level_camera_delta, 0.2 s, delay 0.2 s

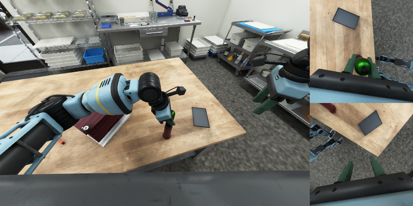R 365 283 230, 0 100 0, 49 0 87, 50. L 75 399 242, 44 90 0, 1 0 -100, 32. Base. Camera 1346, 0 77 64, 100 0 0

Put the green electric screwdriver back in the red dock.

R500500500 L501508502500500499468 B500500500
